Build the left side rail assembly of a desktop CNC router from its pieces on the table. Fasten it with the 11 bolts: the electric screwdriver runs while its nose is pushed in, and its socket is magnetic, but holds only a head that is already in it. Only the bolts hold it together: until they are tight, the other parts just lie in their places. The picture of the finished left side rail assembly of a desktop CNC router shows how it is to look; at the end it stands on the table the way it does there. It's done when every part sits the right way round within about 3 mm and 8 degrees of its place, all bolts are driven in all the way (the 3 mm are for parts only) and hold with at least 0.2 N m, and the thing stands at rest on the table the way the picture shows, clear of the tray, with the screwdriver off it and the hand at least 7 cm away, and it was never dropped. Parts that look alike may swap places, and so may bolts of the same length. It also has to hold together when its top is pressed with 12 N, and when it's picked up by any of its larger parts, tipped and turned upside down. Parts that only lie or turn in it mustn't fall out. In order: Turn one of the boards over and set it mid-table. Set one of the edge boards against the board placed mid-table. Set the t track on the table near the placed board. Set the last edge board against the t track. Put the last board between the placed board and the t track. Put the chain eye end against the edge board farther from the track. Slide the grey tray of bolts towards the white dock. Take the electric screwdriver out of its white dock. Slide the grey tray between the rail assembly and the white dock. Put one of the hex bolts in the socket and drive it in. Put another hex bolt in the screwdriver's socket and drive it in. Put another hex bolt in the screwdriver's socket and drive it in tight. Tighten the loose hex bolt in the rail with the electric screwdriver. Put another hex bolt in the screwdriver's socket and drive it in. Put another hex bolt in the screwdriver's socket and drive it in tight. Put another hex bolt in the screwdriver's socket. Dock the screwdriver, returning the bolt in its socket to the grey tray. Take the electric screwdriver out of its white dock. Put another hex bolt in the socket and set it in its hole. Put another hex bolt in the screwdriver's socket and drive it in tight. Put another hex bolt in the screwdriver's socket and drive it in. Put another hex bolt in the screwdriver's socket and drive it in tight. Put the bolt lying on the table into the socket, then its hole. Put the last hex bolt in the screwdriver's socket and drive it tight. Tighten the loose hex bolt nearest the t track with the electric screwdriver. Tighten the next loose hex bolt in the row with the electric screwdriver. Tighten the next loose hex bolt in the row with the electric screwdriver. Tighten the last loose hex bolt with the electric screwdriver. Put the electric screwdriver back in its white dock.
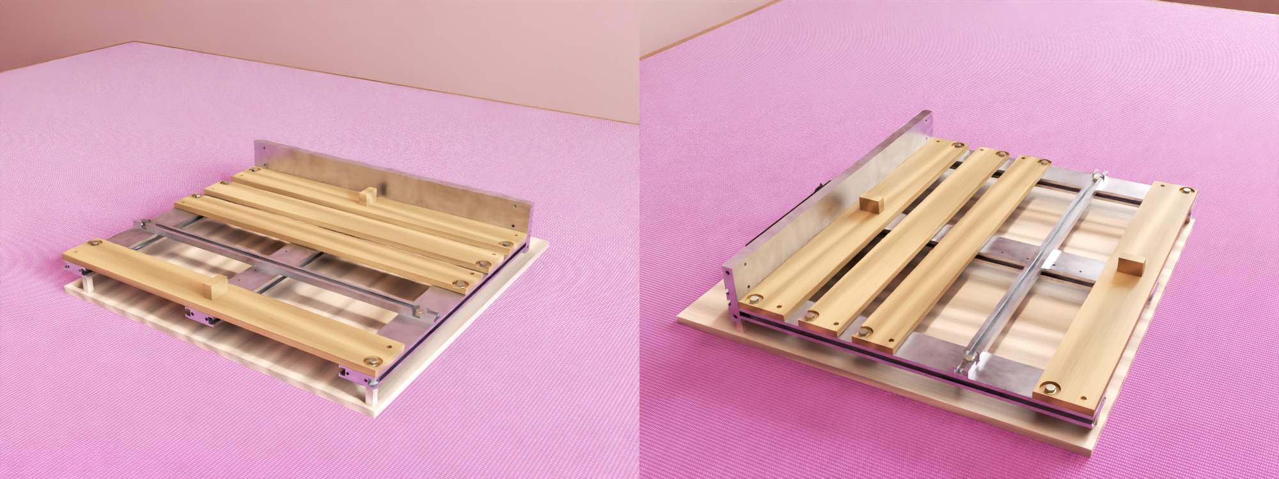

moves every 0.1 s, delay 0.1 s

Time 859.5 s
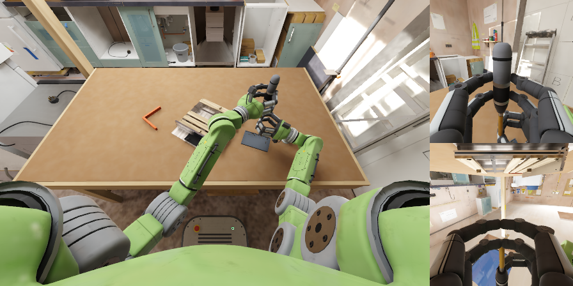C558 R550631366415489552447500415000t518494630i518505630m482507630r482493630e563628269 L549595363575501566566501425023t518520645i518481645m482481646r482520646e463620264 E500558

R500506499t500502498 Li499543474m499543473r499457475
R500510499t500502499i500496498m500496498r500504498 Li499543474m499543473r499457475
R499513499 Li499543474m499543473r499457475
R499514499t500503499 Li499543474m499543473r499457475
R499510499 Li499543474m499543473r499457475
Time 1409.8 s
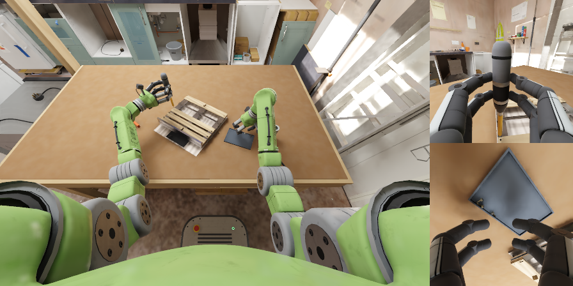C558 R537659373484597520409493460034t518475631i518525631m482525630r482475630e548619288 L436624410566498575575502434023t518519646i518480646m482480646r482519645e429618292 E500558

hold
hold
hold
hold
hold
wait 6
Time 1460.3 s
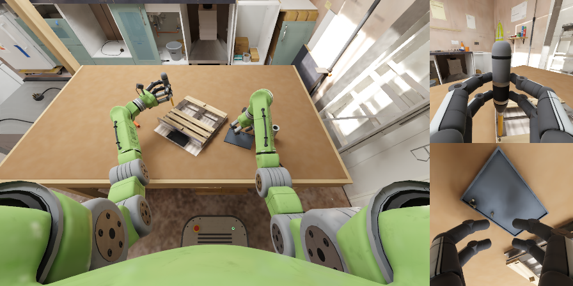C558 R534659373485597520409494460034t518475630i518525631m482525630r482475630e547620287 L437623410566499575575502434023t518519646i518480646m482480646r482519645e429618292 E500558

Li501545471m501543474r501458474
R501499499 Li501545471m501543474r501458474
Li501545471m501543474r501458474
Li501545471m501543474r501458474
Li501545471m501543474r501458474
Li501545471m501543474r501458474
Li501545471m501543474r501458474
Li501545471m501543474r501458474
Li501545471m501543474r501458474
Li501545471m501543474r501458474
Li501545471m501543474r501458474
R501499498498502500500 Li501545471m501543474r501458474
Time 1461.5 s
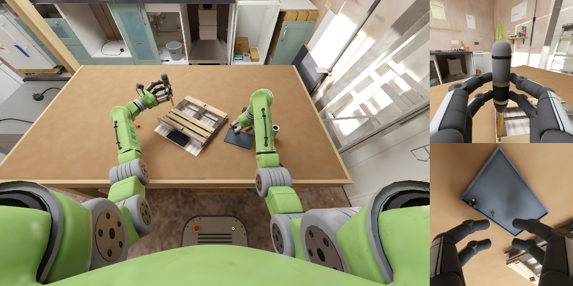C558 R534659373485597519409494460034t518475630i518525631m482525630r482475630e547620287 L437623410566499575575502434023t518519646i518480646m482480646r482519645e429618292 E500558

R501499496495505500500 Li501545471m501543474r501458474
R502499494489510499500 Li501545471m501543474r501458474
R503499492483515498500 Li501545471m501543474r501458474
R503500491479518496500 Li501545471m501543474r501458474
R504499491478519495500 Li501545471m501543474r501458474
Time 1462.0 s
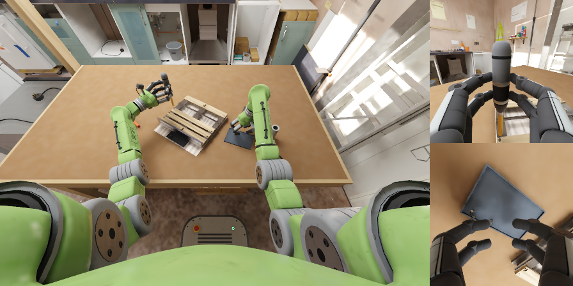C558 R535659369489599502403490478034t518475630i518525631m482525630r482475630e546614292 L437623410566499575575502434023t518519646i518480646m482480646r482519645e429618292 E500558

R504499491482516495500 Li501545471m501543474r501458474
R503499492488511496500 Li501545471m501543474r501458474
R501499495494506498500 Li501545471m501543474r501458474
Li501545471m501543474r501458474
Li501545471m501543474r501458474
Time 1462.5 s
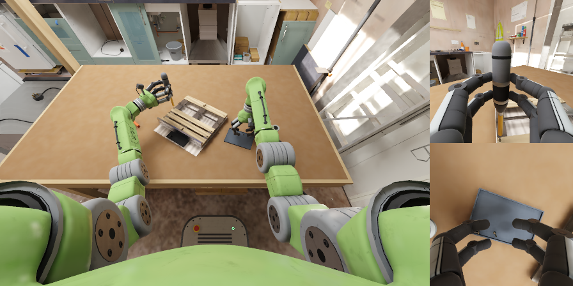C558 R537660365494598480400494502034t518475630i518525631m482525630r482475630e546602301 L437623410566499575575502434023t518519646i518480646m482480646r482519645e429618292 E500558

R501499498500500500500 Li501545471m501543474r501458474
Li501545471m501544474r501458474
Li501545471m501544474r501458474
Li501545472m501543474r501458475
Li501545472m501544474r501458475
R500499499 Li501545471m501544473r501458474
Li501545471m501544473r501458474
Li501545471m501543473r501458474
Li501545472m501543474r501458475
Li501545472m501543474r501458475
Li501545472m501544474r501458475
Li501545471m501544473r501458474
Li501545471m501544473r501458474
Li501545471m501544473r501458474
Li501545472m501543474r501458475
Li501545472m501543474r501458475
Li501545471m501544473r501458474
Li501545471m501544473r501458474
Li501545471m501544473r501458474
Li501545472m501544474r501458475
Li501545472m501544474r501458475
Li501545471m501544473r501458474
Li501545471m501544473r501458474
Li501545471m501544473r501458474
Li501545471m501544473r501458474
Li501545471m501544473r501458474
Li501545471m501544473r501458474
Li501545471m501544473r501458474
Li501545471m501544473r501458474
Li501545471m501544473r501458474
Li501545471m501544473r501458474
Li501545471m501544473r501458474
R501502498 Li501545471m501544473r501458474
R500505498 Li501545471m501544473r501458474
R500509498 Li501545471m501544473r501458474
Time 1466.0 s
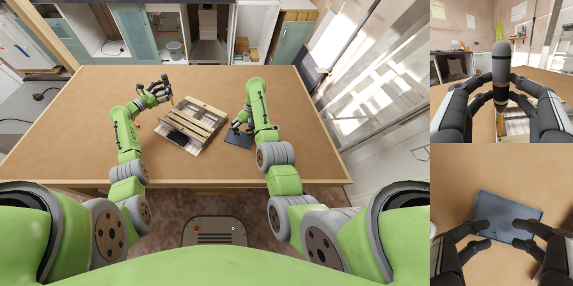C558 R537660365494598480400494502034t518475630i518525631m482525630r482475630e546602301 L437623410566499575575502434023t518519646i518480646m482480646r482519645e429618292 E500558

R500512499 Li501545471m501544473r501458474
R500512499 Li501545471m501544473r501458474
R500508498 Li501545471m501544473r501458474
R500503498 Li501545471m501544473r501458474
Li501545471m501544473r501458474
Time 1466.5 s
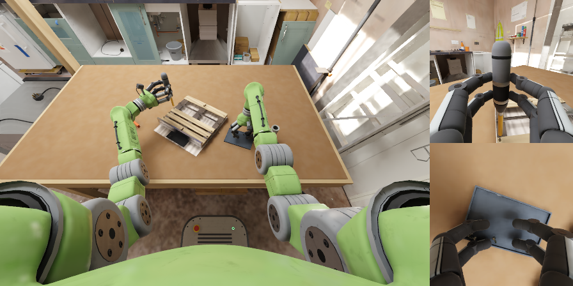C558 R536666365494598479400494502034t518475630i518525631m482525630r482475630e545606301 L437623410566499575575502434023t518519646i518480646m482480646r482519645e429618292 E500558

Li501545471m501544473r501458474
Li501545471m501544473r501458474
Li501545471m501544473r501458474
Li501545471m501544473r501458474
Li501545471m501544473r501458474
Li501545471m501544473r501458474
Li501545471m501544473r501458474
Li501545471m501544473r501458474
R499499498 Li501545471m501544473r501458474
R497499498 Lt499470485i501545471m501544473r501458474
R496500499 Li501545471m501544473r501458474
R496499499 Li501545471m501544473r501458474
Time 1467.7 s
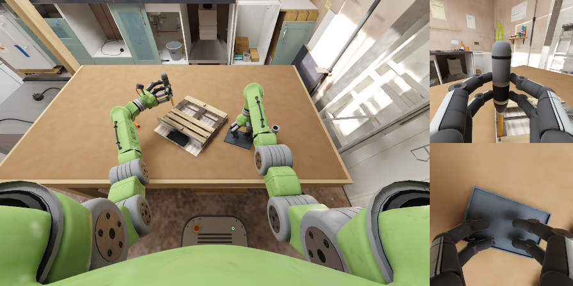C558 R536666365494598480400494502034t518475630i518525631m482525630r482475630e545606300 L437623410566499575575502434023t518519646i518480646m482480646r482519645e429618292 E500558

R496498498 Li501545471m501544473r501458474
R498495498 Li501545471m501544473r501458474
R500489499e500498503 Li501545471m501544473r501459474
R501485499 Li501545471m501544473r501459474
R502484498 Li501545471m501544473r501459474
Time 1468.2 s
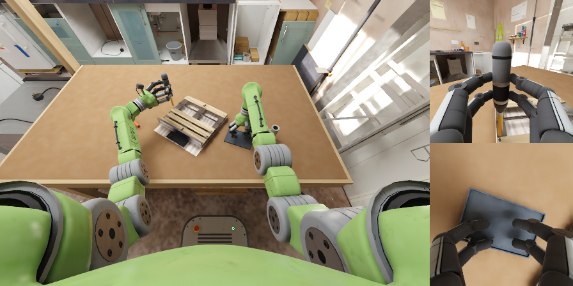C558 R534664365494598480400494502034t518475630i518525631m482525630r482475630e544605300 L437623410566499575575502434023t518519646i518480646m482480646r482519645e429618292 E500558

R502488497 Li501545472m501544474r501459475
Lt501470485i501545472m501544474r501459475
Li501545471m501544473r501459474
R501499499 Li501545471m501544473r501459474
Li501545471m501544473r501459474
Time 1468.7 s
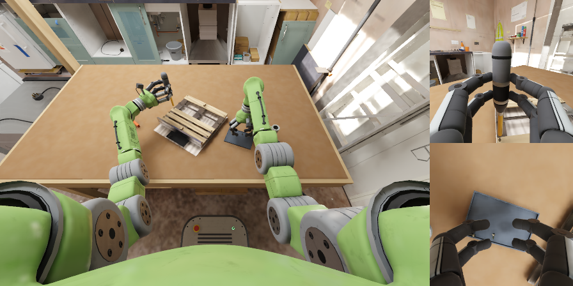C558 R534659365494598480400494502034t518475630i518525631m482525630r482475630e545602300 L437623410566499575575502434023t518519646i518480646m482480646r482519645e429618292 E500558

Li501545471m501544474r501459475
Li501545471m501544474r501459475
Li501545471m501544473r501458474
Li501545471m501544473r501458474
Li501545471m501544473r501459474
Li501545471m501544474r501459475
Li501545471m501544474r501459475
Li501545471m501544473r501459474
Li501545471m501544473r501458474
Li501545471m501544474r501459475
Li501545471m501544474r501459475
Li501545471m501544474r501459475
Li501545471m501544473r501459475
Li501545471m501544473r501459475
Li501545471m501544473r501459475
Li501545471m501544474r501459475
Li501545471m501544474r501459475
Li501545471m501544473r501459475
Li501545471m501544473r501459475
Li501545471m501544473r501459475
Li501545471m501544473r501459475
Li501545471m501544473r501459475
Li501545471m501544473r501459475
Li501545471m501544473r501459475
R501499499500503500500t500501500i500498500m500499500r500501500 Li501545471m501544473r501459475
R501499500500508498500t500503499i500495498m500496498r500504498 Li501545471m501544473r501459475
R501500500500516496500r500505498 Li501545471m501544473r501459475
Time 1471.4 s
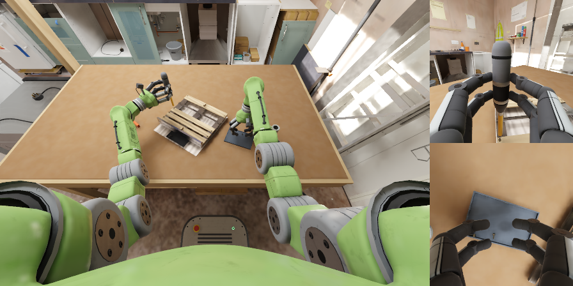C558 R535659365494598480400495506033t518476630i518524631m482525630r482475630e545602300 L437623410566499575575502434023t518519646i518480646m482480646r482519645e429618292 E500558

R501500501499527494500m500496499r500504499 Li501545471m501544473r501459475
R502501502499536492500t500502500i500498500m500497500r500503500 Li501545471m501544473r501459475
R503501503500541491500t500499501i500503502m500502502r500498502 Li501545471m501544473r501459475
R503502503500543491500 Li501545471m501544473r501459475
R503501503500544491500 Li501545471m501544473r501459475
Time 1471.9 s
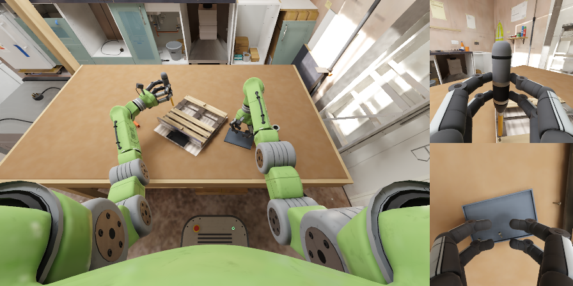C558 R536660366496598481421508561027t518478630i518521630m482521630r482479630e545600300 L437623410566499575575502434023t518519646i518480646m482480646r482519645e429618292 E500558

R503501503500544492500i500501500e500498499 Li501545471m501544473r501459475
R503501503501544492500 Li501545471m501544473r501459475
R503501503501544492500 Li501545471m501544473r501459475
R502500503501544493500 Li501545471m501544473r501459475
R502500503501544494500e500498500 Li501545471m501544473r501459475
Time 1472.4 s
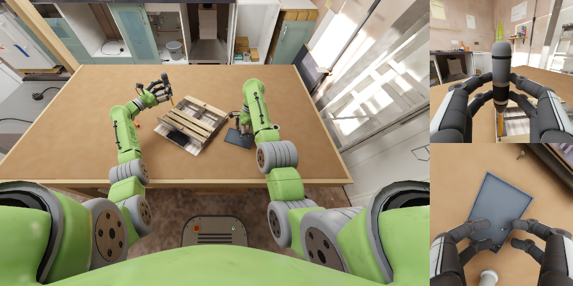C558 R537660368497599485494515599030t518477631i518523631m482523631r482477631e545598299 L437622410566499575575502434023t518519646i518480646m482480646r482519645e429618292 E500558

R503501503501544495500e500505499 Li501545471m501544473r501459475
R503501503502544495500 Li501545471m501544473r501459475e500498502
R503500503502544495500 Li501545471m501544473r501459475
R503499503502544495500e500502499 Li501545471m501544473r501459475
R503500502502544496500 Lt499470485i501545471m501544473r501459475e500499502
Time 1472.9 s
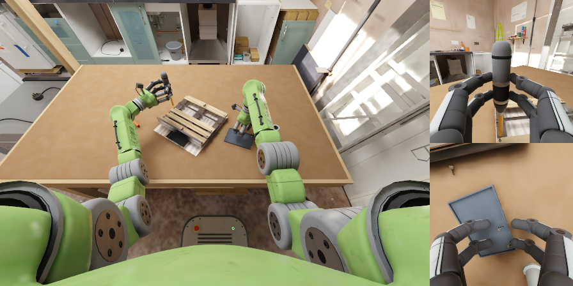C558 R538661370496599490570510570030t518477631i518523631m482523631r482477631e545596297 L437622410566499575575502434023t518519646i518480646m482480646r482519645e429617292 E500558

R503499503503544497500e500503498 Li501545471m501544473r501459475
R503499504503544497500 Li501545471m501544473r501459475
R503502502503543498500 Lt500470485i501545471m501544473r501459475
R503498504504541498500e500504499 Li501545471m501544473r501459475
R504500502503534499500 Li501545471m501544473r501459475e499496502
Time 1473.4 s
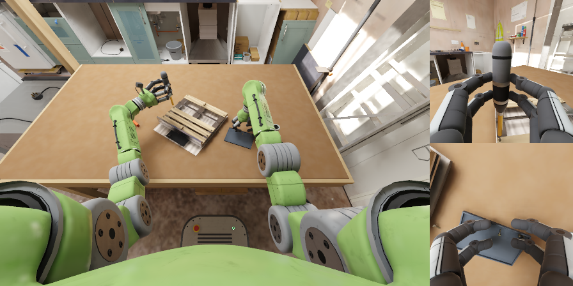C558 R538660372496600498600503497030t518477631i518523631m482523631r482477631e545596296 L437621410566499575575502434023t518519646i518480646m482480646r482519645e429617292 E500558

R503499501502524499500e500502501 Li501545471m501544473r501459475
R502499501501514500500 Li501545471m501544473r501459475e499494502
Li501545471m501544473r501459475
Li501545471m501544473r501459475
Li501545471m501544473r501459475
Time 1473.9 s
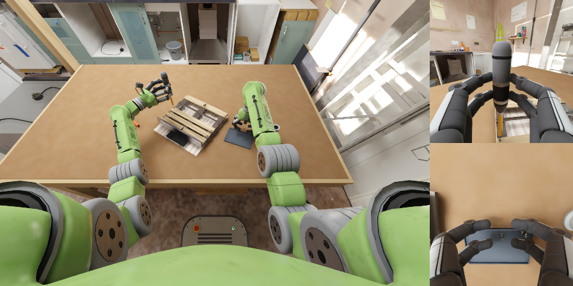C558 R539661374497600501594503466030t518477631i518523631m482523631r482477631e545597296 L437622410566499575575502434023t518519646i518480646m482480646r482519645e429617292 E500558

Li501545471m501544473r501459475
Li501545471m501544473r501459475
Li501545471m501544473r501459475
Li501545471m501544473r501459475
Li501545471m501544473r501459475
Li501545471m501544473r501459475
Li501545471m501544473r501459475
Li501545471m501544473r501459475
Li501545471m501544473r501459475
Li501545471m501544473r501459475
Li501545471m501544473r501459475
Li501545471m501544473r501459475
Li501545471m501544473r501459475
Li501545471m501544473r501459475
Li501545471m501544473r501459475
Li501545471m501544473r501459475
Li501545471m501544473r501459475
Li501545471m501544473r501459475
Li501545471m501544473r501459475
Lm501544473r501459475
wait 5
Lt501470485
hold
hold
Lt500470485
hold
Rt500504500i500497500m500497500r500503500
Rt500506500i500491500m500491500r500505500
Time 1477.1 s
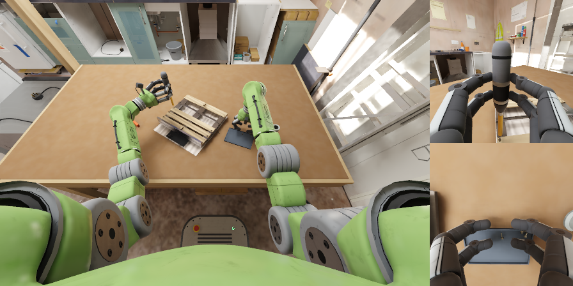C558 R539661374497600501594503466030t518477631i518523631m482523631r482477631e545598296 L437622410566499575575502434023t518519646i518480646m482480646r482519645e429617292 E500558

Ri500490500m500490500r500505500
R501500498t500503500i500495500m500495500r500505500
Rt500502500i500496500m500496500r500505500
R501501499t500502500r500505500
R500502499t500503500
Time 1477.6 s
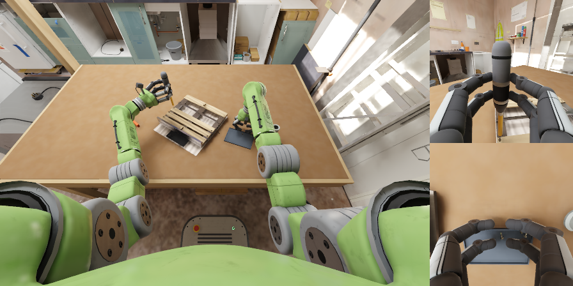C558 R539661374497600501594503466015t518483631i518514631m482515631r482484631e545598295 L437622410566499575575502434023t518519646i518480646m482480646r482519645e429617292 E500558

Rt500499500r500501500
R501501498t500502499i500496498m500496498r500504498
R501502498i500495498m500495498r500505498
R501502499t500503499i500496498m500496498r500504498
R501502499t500502499r500503499
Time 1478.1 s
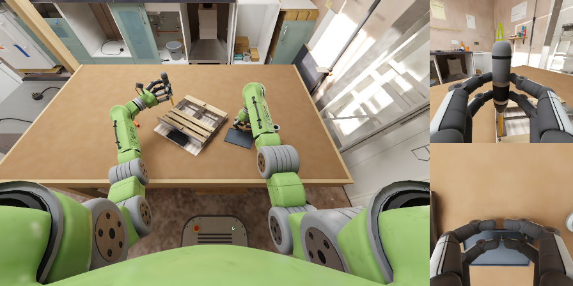C558 R539663374497600502594503466008t518486630i518510629m482510630r482489629e545598295 L437622410566499575575502434023t518519646i518480646m482480646r482519645e429617292 E500558

R501503499t500501501i500504502m500504502r500497502
R501503499i500504502m500504502
R501503499
R500505499
R500507499r500499500
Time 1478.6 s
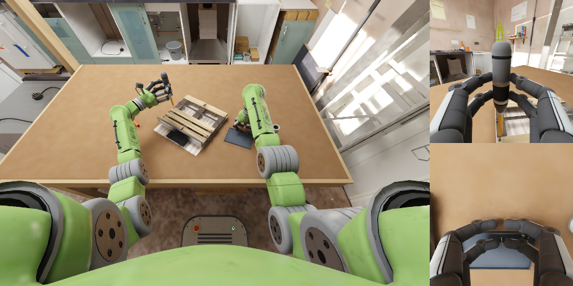C558 R539664374497600501594503466009t518487631i518512630m482512631r482488631e545599296 L437622410566499575575502434023t518519646i518480646m482480646r482519645e429617292 E500558

R500505500
R501504499
R501502499
hold
hold
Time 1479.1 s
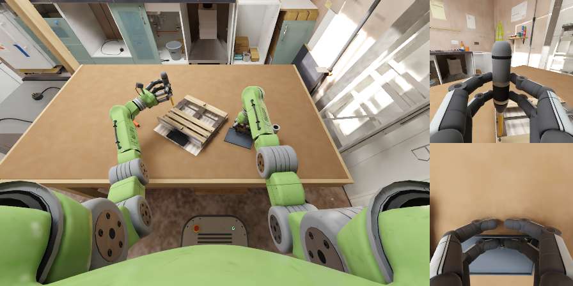C558 R539667374497600502594503466009t518487631i518512631m482512630r482488630e545600296 L437622410566499575575502434023t518519646i518480646m482480646r482519645e429617292 E500558

hold
hold
Rm500501501
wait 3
Rr500499501
Rt500504500i500496500m500497501r500503501
Rt500505500i500495500m500496501r500504501
Rt500505500i500495500m500495500r500505500
R501501498t500504500i500495500m500495500r500505500
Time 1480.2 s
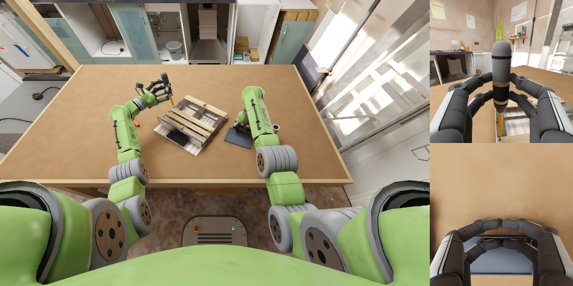C558 R539667374497600501594503466002t518491631i518509631m482509630r482490630e545600296 L437622410566499575575502434023t518519646i518480646m482480646r482519645e429617292 E500558

Rt500504500i500496500m500495500r500505500
Rt500501499i500497498m500498499r500502499
Rt500501498i500497497m500498498r500502498
Rm500498498r500502498
hold
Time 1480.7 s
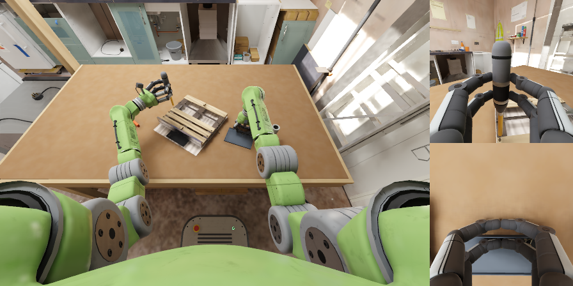C558 R539667374497600501594503466000t518493630i518506630m482507630r482493630e545600296 L437622410566499575575502434023t518519646i518480646m482480646r482519645e429617292 E500558

hold
Lm501544473
Lm501544473
Lm501544473
Lm501544473
Lm501544473
Re499485503 Lm501544473
Lm501544473e500499502
Re499495502 Lm501544473
R501499499 Lm501544473
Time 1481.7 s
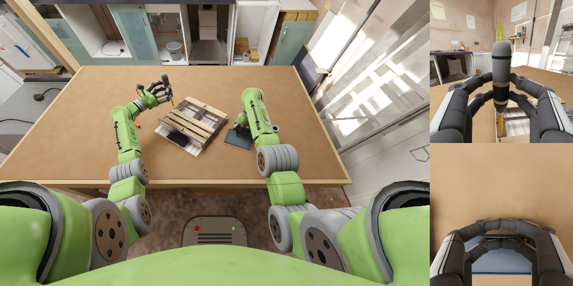C558 R539669374497600501594503466000t518493630i518506630m482507630r482493630e545598296 L437623410566498575575502434023t518519646i518480646m482480646r482519645e429618292 E500558

R502497500 Lm501544473
Re500503501 Lm501544473
Lm501544473
Lm501544473
R500498499500500499500 Lm501544473
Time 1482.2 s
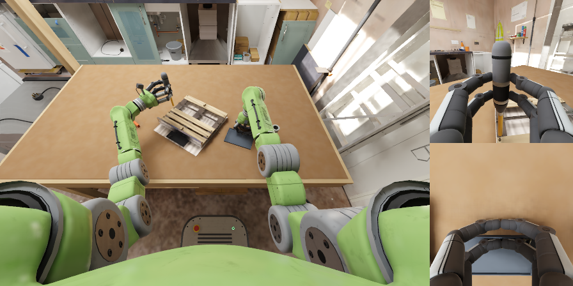C558 R539667374497600501594503466000t518493630i518506630m482507630r482493630e545597296 L437623410566499575575502434023t518519646i518480646m482480646r482519645e429618292 E500558

Lm501544473
Lm501544473
Lm501544473
Lm501544473
Ri500497499m500497499r500503499 Lm501544473r501459476
R501496498t500504498i500493497m500494497r500506497 Lm501544473r501459476
R501492498t500506496i500489494m500490494r500510494e501501500 Lm501544473
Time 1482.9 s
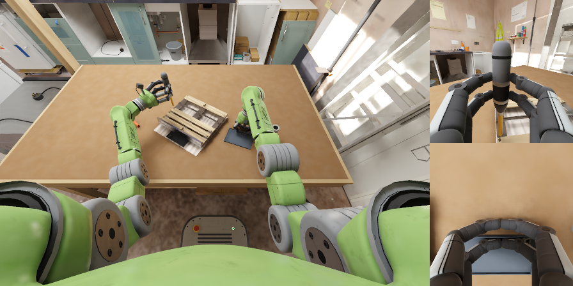C558 R539667374498600501594502466000t518493630i518506630m482507630r482493630e545597296 L437623410566499575575502434023t518519646i518480646m482480646r482519645e429618292 E500558

R501489498t500507495i500489493m500489493r500511493 Lm501544473
R501489498e501502501 Lm501544473
R501493498r500511493 Lm501544473e499497502
R501497498 Lm501544473
Lm501544473
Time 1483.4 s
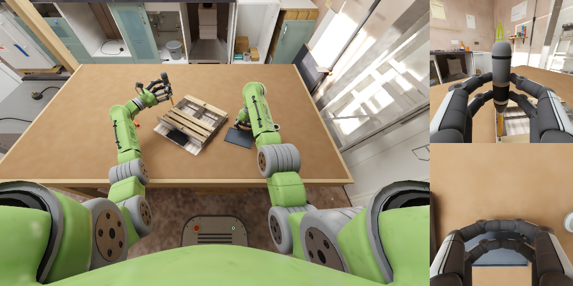C558 R540662374498600501594502466000t518494629i518504629m482507630r482493630e545597295 L437622410566499575575502434023t518519646i518480646m482480646r482519645e429618292 E500558

Lm501544473
Lm501544473r501459476
Lm501544473r501459476
Lm501544473r501459476
Lm501544473r501459476
Lm501544473r501459476
Lm501544473r501459476
Lm501544473r501459476
Lm501544473r501459476
Lm501544473r501459476
Lm501544473r501459476
Lm501544473r501459476
Lm501544473r501459476
Lm501544473r501459476
Lm501544473r501459476
Lm501544473r501459476
Lm501544473r501459476
Lm501544473r501459476
Lm501544473r501459476
Lm501544473r501459476
Lm501544473r501459476
Lm501544473r501459476
Lm501544473r501459476
Lm501544473r501459476
R500499499 Lm501544473r501459476
R500497500500498501500 Lm501544473r501459476
R499494500501495502500 Lm501544473r501459476
R497491500502487505500 Lm501544473r501459476
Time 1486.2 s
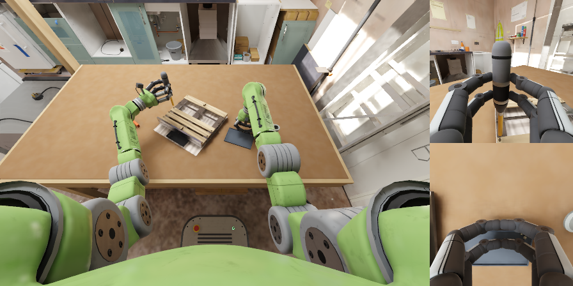C558 R539662374498600501594503467000t518494629i518504629m482507630r482493630e545596296 L437622410566499575575502434023t518519646i518480646m482480646r482519645e429617292 E500558

R495490499502478508500 Li501545470r501459475
R492491499504469510500e506507499 Li501545470r501459475
R490492500507462511500 Lm501544473r501459476e500499502
R489492500510460512500 Li501545471m501544473r501459476
R489491501512460512500 Li501545471m501544473r501459476
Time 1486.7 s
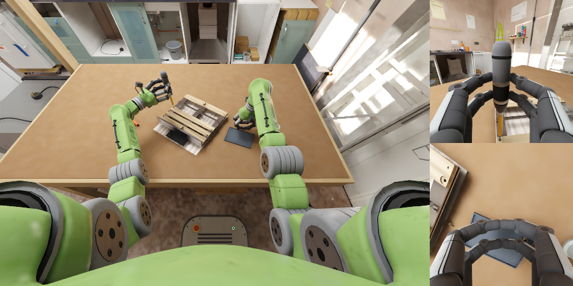C558 R535656374482598503598517513000t518494629i518504629m482507630r482493630e547597294 L437621410566499575575502434023t518519646i518480646m482480646r482519645e429617292 E500558

R490493500514460512500 Li501545471m501544473r501459476
R490490501517461511500e508512500 L502497498i501545471m501544473r501459476
R491489502519462510500 L507495497i501545471m501544473r501459476e503501499
R492489502521463510500 L514492494i501545471m501544473r501459476
R494487502524464509500 L525486490500501500500i501545471m501544473r501459476
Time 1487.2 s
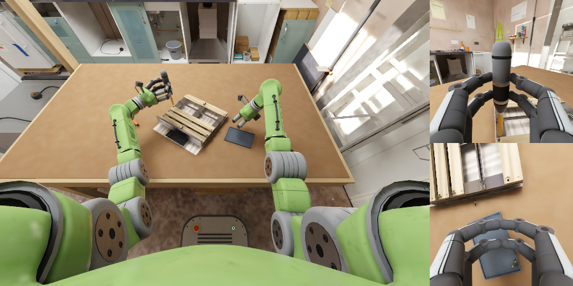C558 R529651375459591508557519580000t518494629i518504629m482507630r482493630e551602292 L438620410566499575575502434023t518519646i518480646m482480646r482519645e430616291 E500558

R496488500527466508500 L535484485500502500500i501545471m501544473r501459476
R496487501529468508500 L542479482501502500500i501545471m501544473r501459476
R495488501530469507500 L544479480501502500500i501545471m501544473r501459476
R497487500532470505500 L545478482500503500500i501545471m501544473r501459476
R498486500534472504500 L545477483i501545471m501544473r501459476
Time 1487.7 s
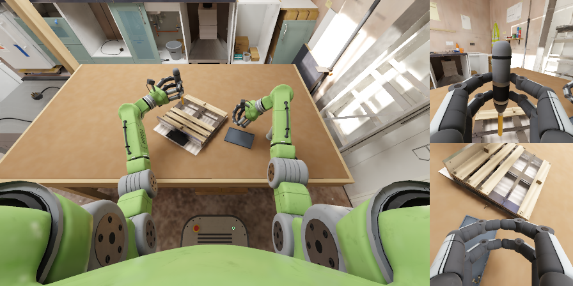C558 R526645378438576519499475597000t518494629i518504629m482507630r482493630e554609289 L456612402568499574574502433023t518519646i518480646m482480646r482519645e438620283 E500558

R499486500536474503500 L544476482501502500500i501545471m501544473r501459476
R499486499538476503500m500489493 L545475479501503500500i501545471m501544473r501459476
R501486498539478502500 L546475479i501545471m501544473r501459476
R501486498540480501500 L546476480500502500500i501545471m501544473r501459476
R502487498541483499500 L545476481500503499500i501545471m501544473r501459476
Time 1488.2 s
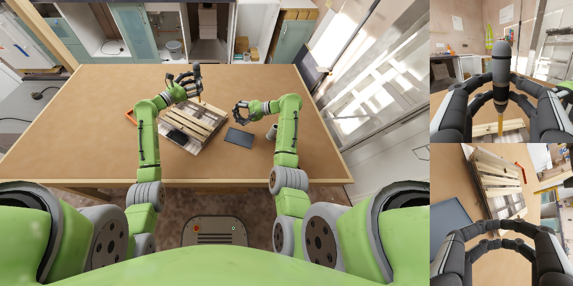C558 R525637379423556531463422550000t518494629i518504629m482507630r482493630e557616285 L481600392570499571571502430023t518519646i518480646m482480646r482519645e446620274 E500558

R502488498539486499500 L541477483i501545471m501544473r501459476
R502492498525491499500 L525485490i501545471m501544473r501459476
L508494496i501545471m501544473r501459476
Li501545471m501544473r501459476
R499499499500500500500 Li501545471m501544473r501459476
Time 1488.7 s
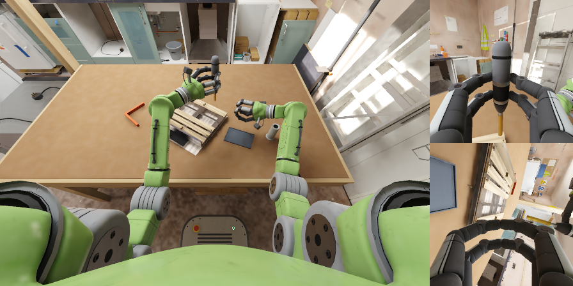C558 R525631380416539539456410495000t518494629i518504629m482507630r482493630e558622282 L497591386572499570570501428023t518519646i518480646m482480646r482519645e450619272 E500558

R499499499 Li501545471m501544473r501459476
Li501545471m501544473r501459476
R500499498503499500500 L503497497i501545471m501544473r501459476
R503494497518496499500 L519490491500501500500i501545471m501544473r501459476
R506490496535493497500 L537482485500502500500i501545471m501544473r501459476
